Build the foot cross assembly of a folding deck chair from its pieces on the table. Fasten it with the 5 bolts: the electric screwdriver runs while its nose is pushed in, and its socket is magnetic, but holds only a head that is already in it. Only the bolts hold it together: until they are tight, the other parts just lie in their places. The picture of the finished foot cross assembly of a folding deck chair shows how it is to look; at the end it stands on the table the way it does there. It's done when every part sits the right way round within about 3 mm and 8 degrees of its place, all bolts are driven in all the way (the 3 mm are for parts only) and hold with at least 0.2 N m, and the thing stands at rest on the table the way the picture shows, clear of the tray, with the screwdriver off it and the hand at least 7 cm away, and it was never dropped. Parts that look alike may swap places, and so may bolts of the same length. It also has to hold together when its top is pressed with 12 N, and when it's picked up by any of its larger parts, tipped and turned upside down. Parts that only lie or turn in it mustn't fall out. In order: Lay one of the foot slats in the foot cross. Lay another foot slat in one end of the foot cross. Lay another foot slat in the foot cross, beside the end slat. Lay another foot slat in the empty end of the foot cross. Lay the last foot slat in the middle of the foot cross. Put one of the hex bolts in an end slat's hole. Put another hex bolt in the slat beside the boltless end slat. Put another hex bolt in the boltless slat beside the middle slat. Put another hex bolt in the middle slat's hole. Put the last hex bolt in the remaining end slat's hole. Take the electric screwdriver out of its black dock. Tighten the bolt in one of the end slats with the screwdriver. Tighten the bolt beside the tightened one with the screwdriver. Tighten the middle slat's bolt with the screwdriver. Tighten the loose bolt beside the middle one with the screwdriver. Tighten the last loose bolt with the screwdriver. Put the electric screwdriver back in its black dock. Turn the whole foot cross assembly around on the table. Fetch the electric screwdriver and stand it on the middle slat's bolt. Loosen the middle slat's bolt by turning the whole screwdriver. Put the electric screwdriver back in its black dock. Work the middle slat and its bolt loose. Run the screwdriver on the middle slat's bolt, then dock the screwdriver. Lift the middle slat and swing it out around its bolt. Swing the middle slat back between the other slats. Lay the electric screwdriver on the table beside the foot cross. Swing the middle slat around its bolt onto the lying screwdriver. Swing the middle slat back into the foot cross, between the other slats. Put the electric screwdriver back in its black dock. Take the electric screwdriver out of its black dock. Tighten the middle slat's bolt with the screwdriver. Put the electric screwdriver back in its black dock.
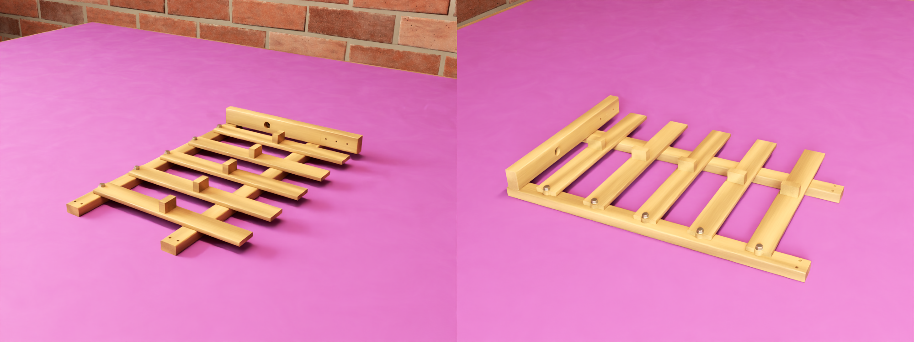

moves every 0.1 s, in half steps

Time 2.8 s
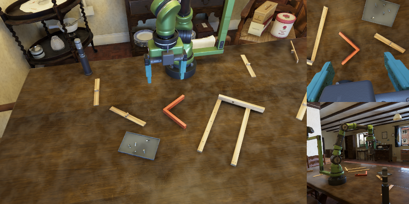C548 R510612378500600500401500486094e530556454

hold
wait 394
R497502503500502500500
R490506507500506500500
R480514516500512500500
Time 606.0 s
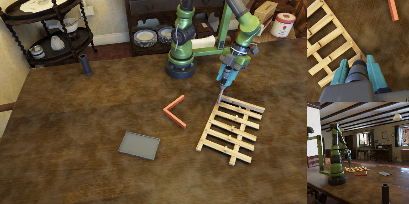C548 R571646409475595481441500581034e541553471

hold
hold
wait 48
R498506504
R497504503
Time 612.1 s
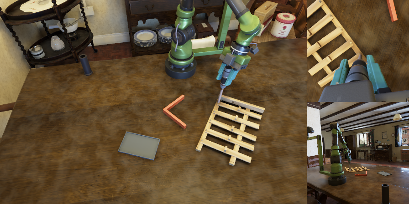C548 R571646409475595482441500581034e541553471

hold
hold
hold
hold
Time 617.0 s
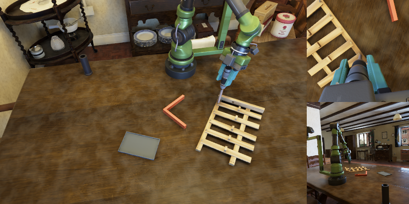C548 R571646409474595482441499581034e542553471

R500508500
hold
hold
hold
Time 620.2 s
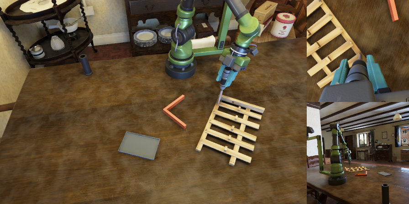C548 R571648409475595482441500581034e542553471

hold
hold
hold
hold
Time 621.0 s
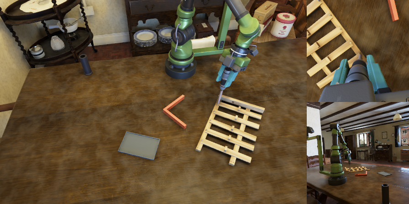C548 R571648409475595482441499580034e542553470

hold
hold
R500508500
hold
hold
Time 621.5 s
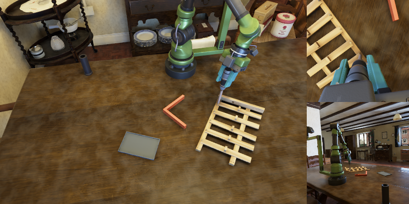C548 R571648409475595482441499581034e542553470

hold
R499508501
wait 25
R500508503
hold
hold
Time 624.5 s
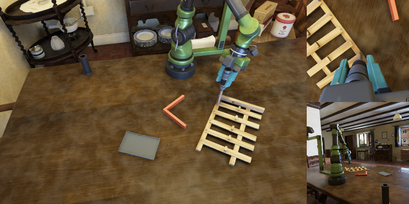C548 R571648409474595482441500581034e542553470

hold
hold
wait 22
R499506496506500497500
R496504490509500495500
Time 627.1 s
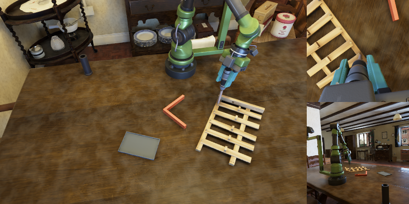C548 R571648409475595483441499581034e543553470

R491502481516500491500
R487504471525500485500
R483508467529502484500
R483512464529502484500
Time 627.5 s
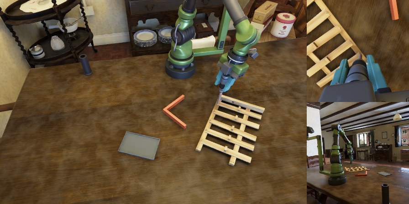C548 R568648404482598498441491580034e546554464

R481514465528500483500
R480516467526500484500
R484514477517500489500
R489508485510500493500
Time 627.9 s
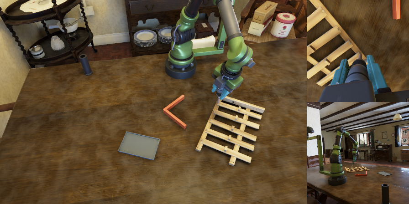C548 R564651397496598521439481577034e549558451

R495500494
R496492498
R497486497497498503500
R497482491493500504500
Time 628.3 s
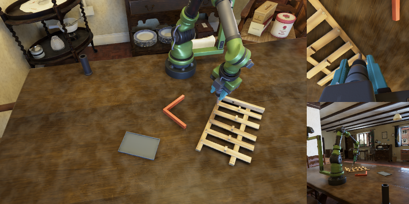C548 R563650396496597522439480577034e549559451

R493480484484500509500
R488480476474500513500
R484482471471500516500
R484484468470500517500
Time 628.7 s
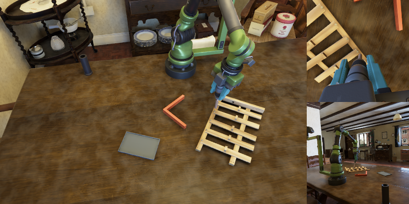C548 R561646391487599505440488579034e548557456

R485490470468500516500
R487494474470500515500
R489496483480500511500
R495498491488500505500
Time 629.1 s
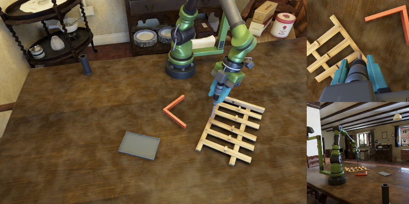C548 R558645385476596485441498581034e547555460

R499500496494500503500
hold
hold
hold
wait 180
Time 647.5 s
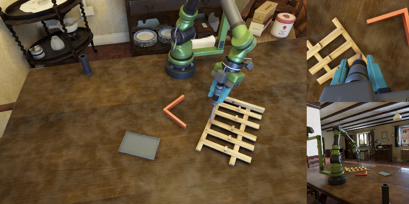C548 R558645385475595482441500581034e547555460

R500500500500502500500
R497500500499504499500
R497498500499512499500
R499498501500520500500
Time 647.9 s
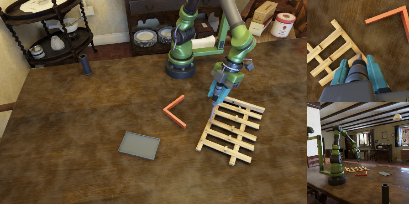C548 R557645385474595483447501585034e547555460

R501500501500528500500
R500500503500534500500
R500500503500536500500
R500500503500538500500
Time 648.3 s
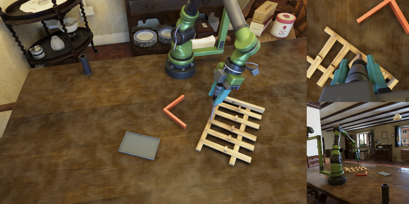C548 R557645385471595491471500596034e550557457

R500498503500538500500
R500498503500536500500
R500500503500536500500
R500500503500538500500
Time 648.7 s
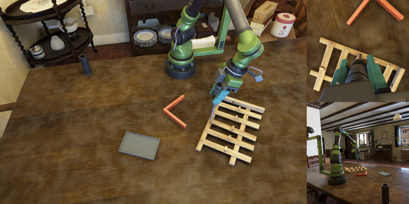C548 R557645386469595499499500600034e553558454

R500498503500538500500
R500498503500536500500
R500500503500536500500
R500500503500538500500
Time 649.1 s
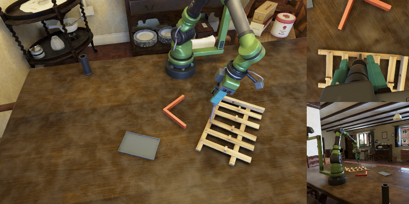C548 R557645387470595508528500596034e555560451

R501498501500538500500
R501500501500536500500
R501500501500536500500
R501498504500538500500
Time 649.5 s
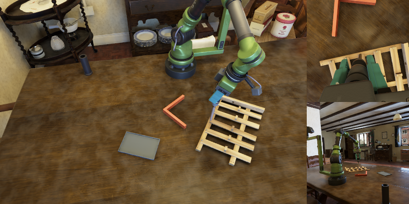C548 R558645387474595516554500584034e557561449

R503498503500538500500
R501498501500536500500
R501500501500536500500
R503500503500538500500
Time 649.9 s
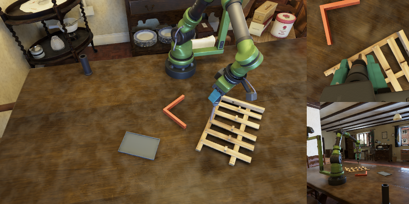C548 R558645388480595523576501565034e558563446

R503498503500538500500
R501498501500536500500
R503500500499536499500
R504500502500538500500
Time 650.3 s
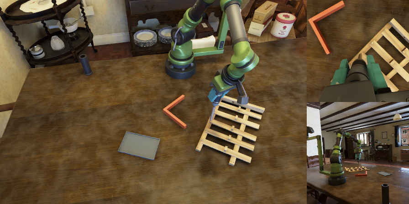C548 R559645388487595527591500541034e558563445

R503498503500538500500
R503498500500534500500
R503498500500530500500
R501498501500524500500
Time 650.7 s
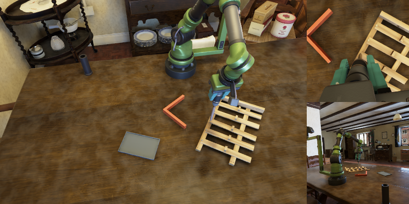C548 R559645388494595530599501516034e558564444

R501500501500516500500
R501500499500508500500
hold
hold
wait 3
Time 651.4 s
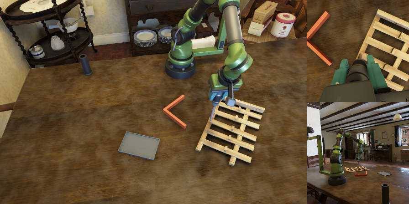C548 R559645388496595530599501511034e558564444

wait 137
R500500503
hold
R501502501
R500504500
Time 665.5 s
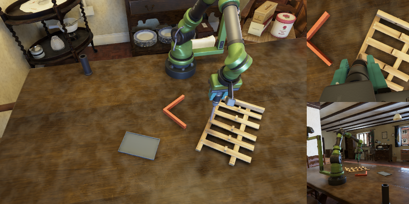C548 R559646389496595530599501511034e558564444

R499506501
R499506501
R501504501
R503506500
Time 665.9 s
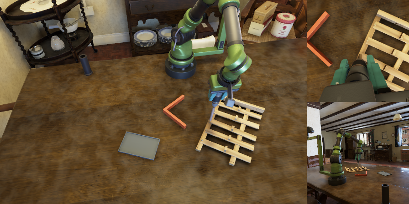C548 R559647389496595530599501511034e558564444

R503508500
R501508499
R500508500
hold
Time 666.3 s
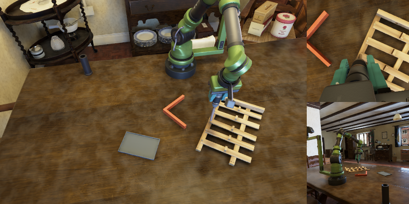C548 R560647388496595530599501511034e559564444

hold
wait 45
R500504500500496500500
R500504500500488500500
R499504501500480500500
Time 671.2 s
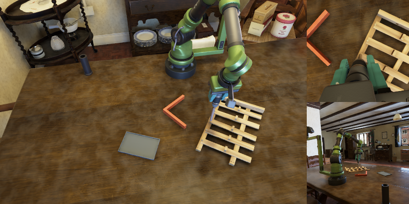C548 R559647388495595530599500515034e559564444

R499504501500474500500
R499504499500470500500
R499504499500470500500
R499504499500474500500
